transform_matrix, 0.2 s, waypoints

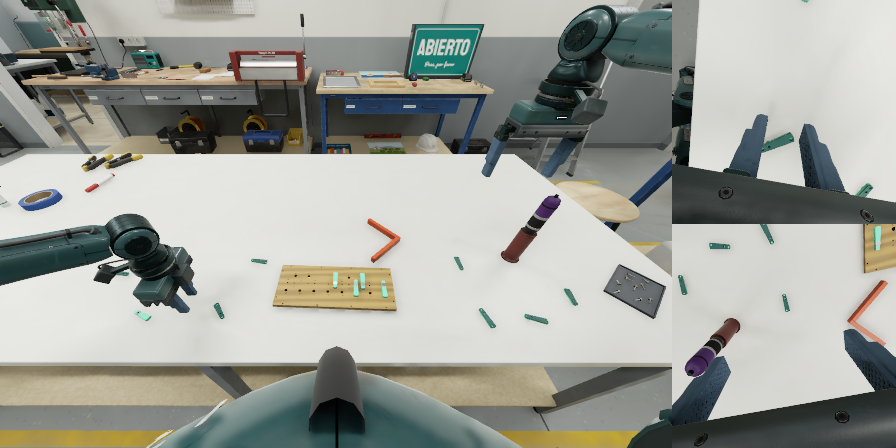R 530 -362 322, 0 0 -100, 2 100 0, 110. L 391 342 67, 2 0 -100, 100 5 2, 32. Base. Head 0 42. Camera 113 0 550, 74 0 -67, 0 -100 0
right matrix: -1.000 0.016 -0.004 0.530 0.016 1.000 -0.003 -0.362 0.004 -0.003 -1.000 0.322; gripper: 0.110
left matrix: -0.049 0.999 0.015 0.391 0.999 0.049 0.000 0.342 -0.001 0.015 -1.000 0.067; gripper: 0.032
base: 0.000 0.000 0.000
head: 0.003 0.733

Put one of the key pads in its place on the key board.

right matrix: -1.000 0.016 -0.004 0.530 0.016 1.000 -0.004 -0.363 0.004 -0.004 -1.000 0.322
left matrix: 0.151 0.988 0.015 0.383 0.989 -0.151 -0.003 0.392 -0.001 0.015 -1.000 0.068
